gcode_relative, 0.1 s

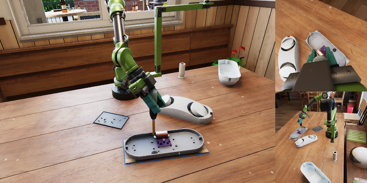R 442 21 176, 43 44 -79, 71 -71 -1, 35. Camera 967 -203 556, -84 24 -49, 30 95 -5

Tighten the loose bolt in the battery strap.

G91 G1 X0.0 Y0.0 Z0.0 A0.0 B0.0 C0.0 S0.0
